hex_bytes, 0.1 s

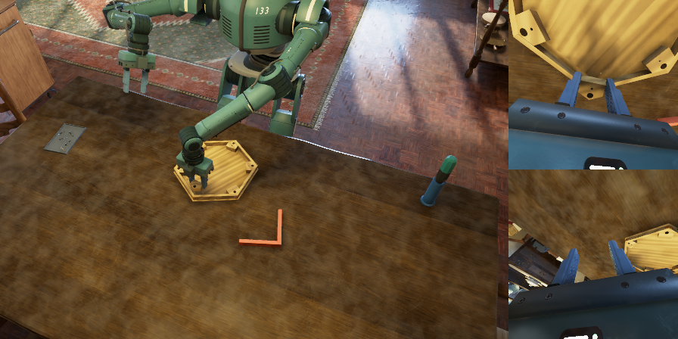R -401 847 1064, -19 86 -47, 75 43 50, 50. L -187 1049 825, 0 100 1, 89 0 -46, 39. Base. Camera 1111, 0 77 64, 100 0 0

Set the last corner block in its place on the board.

7FD7FC8018008008008B2802803806800800800FDD800800800
